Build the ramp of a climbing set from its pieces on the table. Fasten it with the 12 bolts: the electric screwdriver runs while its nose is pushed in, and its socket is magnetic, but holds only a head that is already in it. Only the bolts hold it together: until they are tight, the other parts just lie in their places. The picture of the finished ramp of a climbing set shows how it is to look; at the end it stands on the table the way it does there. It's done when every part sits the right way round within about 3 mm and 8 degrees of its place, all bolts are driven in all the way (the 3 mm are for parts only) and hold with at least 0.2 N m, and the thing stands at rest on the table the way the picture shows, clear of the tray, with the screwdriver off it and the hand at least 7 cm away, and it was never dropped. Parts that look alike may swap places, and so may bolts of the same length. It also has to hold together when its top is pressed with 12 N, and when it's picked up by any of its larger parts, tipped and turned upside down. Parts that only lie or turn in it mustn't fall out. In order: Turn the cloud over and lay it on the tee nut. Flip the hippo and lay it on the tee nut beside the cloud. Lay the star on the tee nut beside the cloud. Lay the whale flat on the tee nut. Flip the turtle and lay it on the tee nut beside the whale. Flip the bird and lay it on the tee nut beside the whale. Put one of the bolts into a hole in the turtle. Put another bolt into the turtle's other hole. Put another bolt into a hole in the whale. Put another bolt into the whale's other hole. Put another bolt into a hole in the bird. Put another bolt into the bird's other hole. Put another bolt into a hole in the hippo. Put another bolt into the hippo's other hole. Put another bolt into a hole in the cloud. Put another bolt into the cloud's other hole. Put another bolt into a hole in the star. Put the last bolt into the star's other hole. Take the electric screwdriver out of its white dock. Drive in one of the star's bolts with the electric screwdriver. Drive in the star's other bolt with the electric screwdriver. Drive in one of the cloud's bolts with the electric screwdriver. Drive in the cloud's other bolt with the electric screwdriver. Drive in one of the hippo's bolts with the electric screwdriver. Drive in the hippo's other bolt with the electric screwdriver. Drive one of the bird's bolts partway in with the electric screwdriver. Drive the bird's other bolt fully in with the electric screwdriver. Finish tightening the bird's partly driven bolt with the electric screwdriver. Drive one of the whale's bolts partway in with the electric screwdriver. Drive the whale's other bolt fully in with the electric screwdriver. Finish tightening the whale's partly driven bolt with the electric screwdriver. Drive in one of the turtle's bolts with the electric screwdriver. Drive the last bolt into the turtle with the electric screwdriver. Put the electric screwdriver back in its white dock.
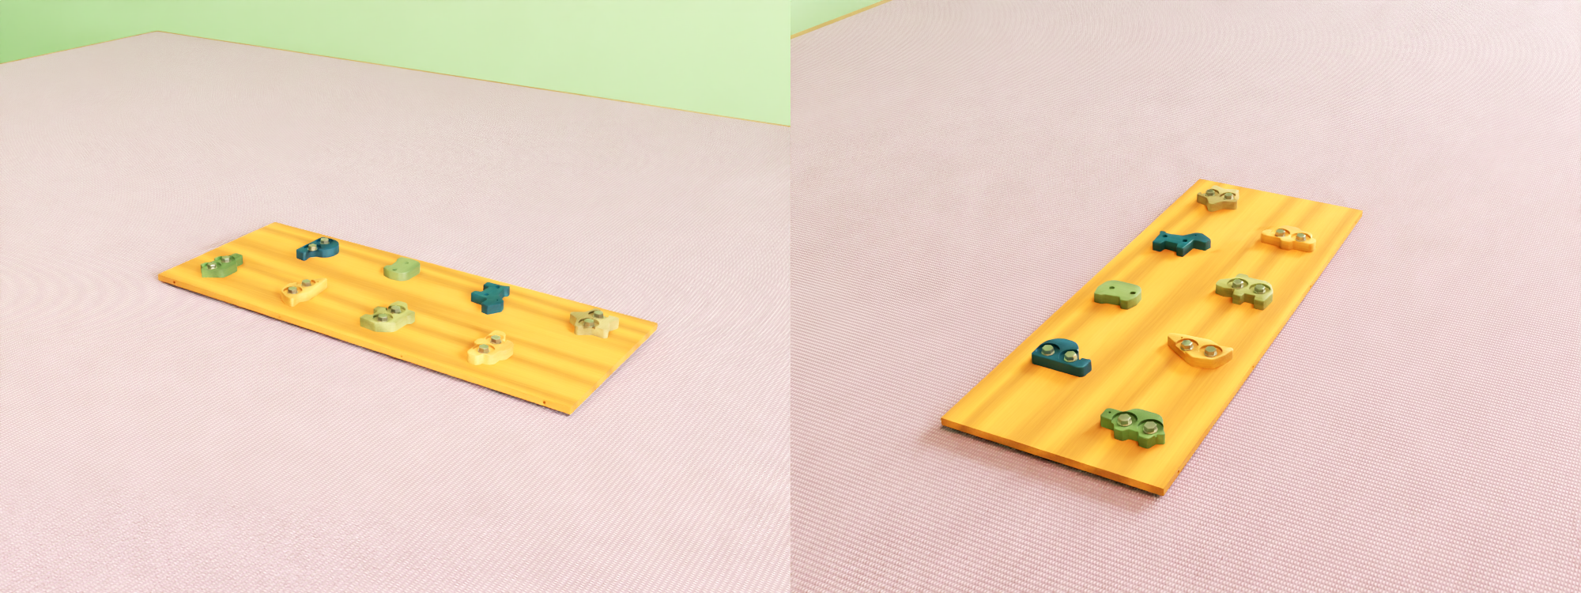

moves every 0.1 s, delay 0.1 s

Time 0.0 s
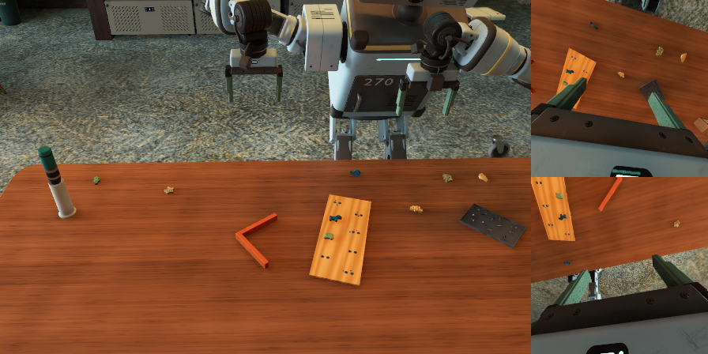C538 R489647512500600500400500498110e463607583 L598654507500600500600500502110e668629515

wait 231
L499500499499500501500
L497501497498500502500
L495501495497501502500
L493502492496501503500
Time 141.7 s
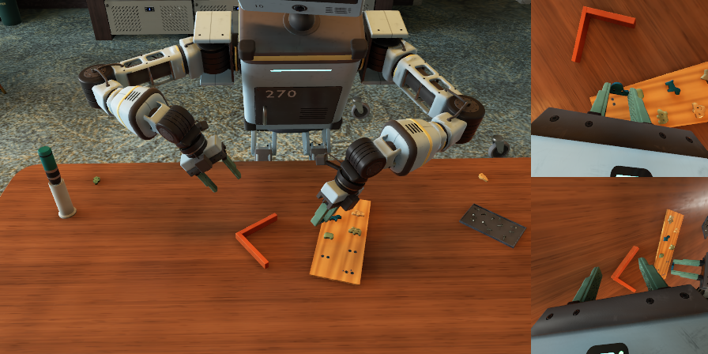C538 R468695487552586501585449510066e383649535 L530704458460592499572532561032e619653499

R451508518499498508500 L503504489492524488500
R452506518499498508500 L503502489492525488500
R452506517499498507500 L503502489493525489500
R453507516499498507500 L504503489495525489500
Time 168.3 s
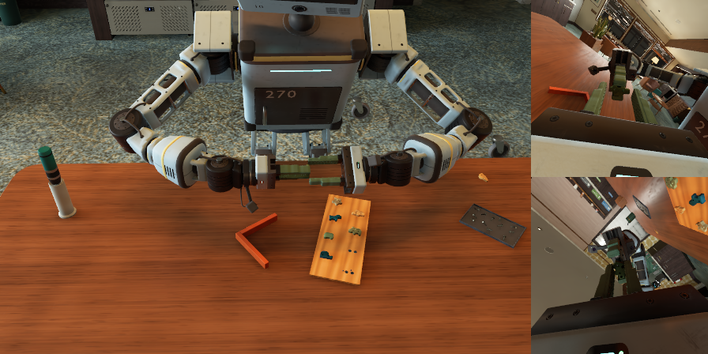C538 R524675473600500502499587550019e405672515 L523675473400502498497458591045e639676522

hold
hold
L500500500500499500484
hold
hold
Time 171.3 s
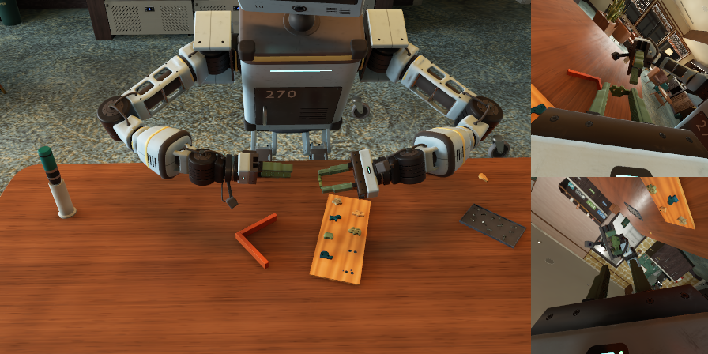C538 R512675475599510501491580559036e395663520 L530681468403524497485449585034e643664519

R486500513520505519500 L510519476511495474500
R485499513520506519500 L511518476511494474500
R485499512519508519500 L510519476510492475500
R485498512519509519500 L510520476510491475500e473466478
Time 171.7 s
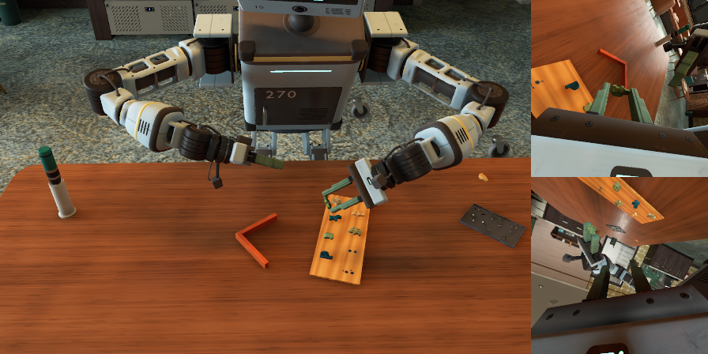C538 R505675481593536501478554581036e390643522 L535689457419559498459446574034e637648509

R485497513518510519500 L511518477509491475500
R484498513517512519500e502458507 L512516477508491474500
R485499513516513519500e503465506 L512516478507490474500
R485498514516514519500e502478505 L512516478505489475500
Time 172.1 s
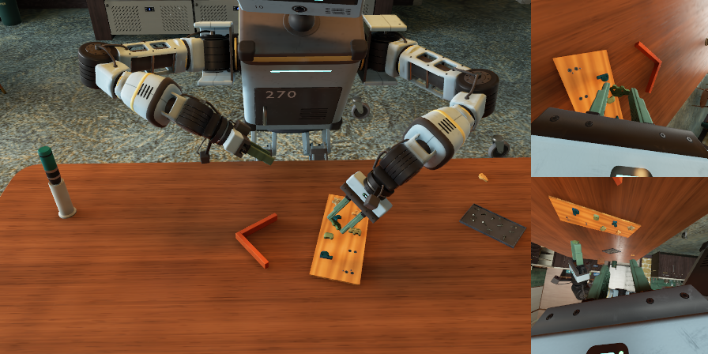C538 R499674486580560501481524595036e390626525 L539697447447585499432458560034e623635500

R484499513515515518500e501489504 L511518479504489475500
R484498512513515518500e501493502 L511518480504489476500
R485497511511515517500e502495500 L510518481503490478500
R489498508508512513500e502498498 L507520486501492483500
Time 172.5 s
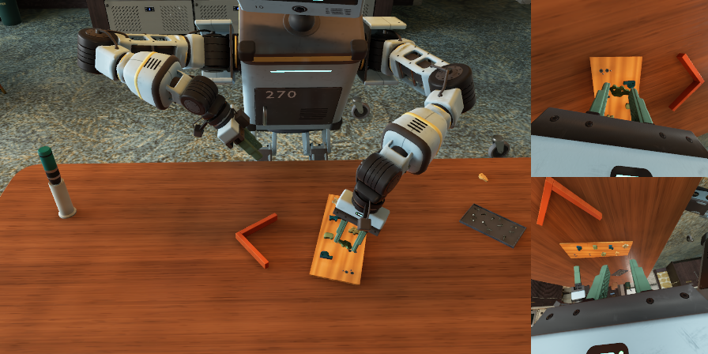C538 R492674492561579501499499600036e390619527 L545704438482598499412484544034e604630493

R493499506505508508500 L504522492501495489500
R497500503503504504500e501501498 L502520496500498495500
L500515500
L499508501
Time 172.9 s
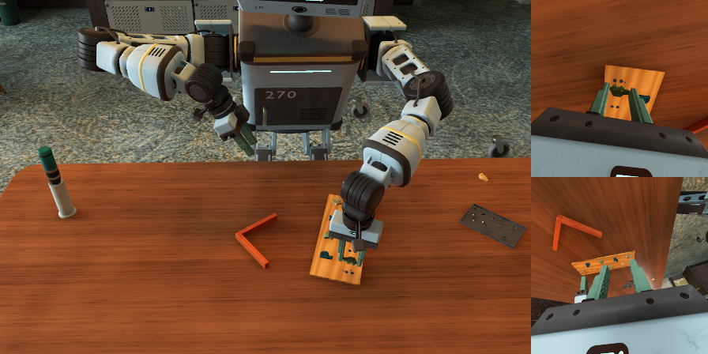C538 R488673495550586500513492599036e391619526 L547712433500600500407500536034e593634490

hold
hold
hold
hold
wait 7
